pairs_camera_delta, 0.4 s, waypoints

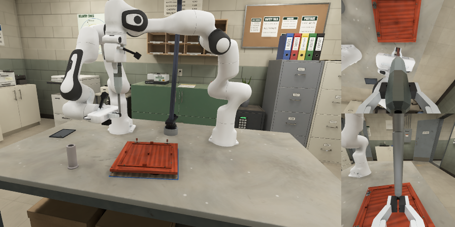R -252 9 945, 98 9 -20, -21 24 -95, 3. L -240 -196 890, -3 97 25, -4 25 -97, 34. Camera 494, 3 -97 -25

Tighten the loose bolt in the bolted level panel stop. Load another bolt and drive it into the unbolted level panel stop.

R: position x=+0 y=-1 z=+0 rotation rx=-0.2 ry=+0.0 rz=-0.3 grip=+3 | L: position x=+0 y=+1 z=+0 rotation rx=+0.0 ry=+0.0 rz=+0.1 grip=-34
